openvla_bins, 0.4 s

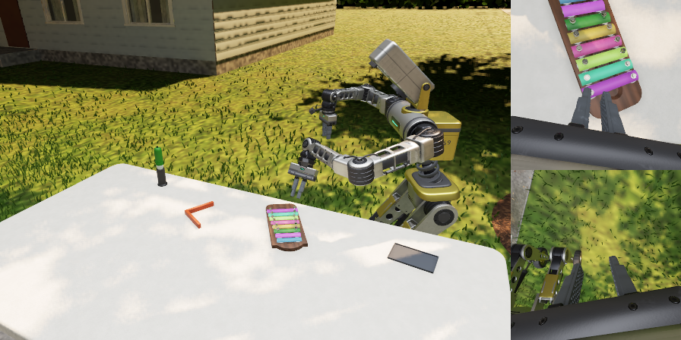R 371 -182 1951, 1 90 43, -25 -41 88, 40. L 165 101 1527, -31 95 0, -87 -28 40, 16. Base. Camera 835, -2 -90 -43

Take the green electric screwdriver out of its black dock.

128 128 128 128 128 128 93 128 118 123 128 128 128 37 128 128 128
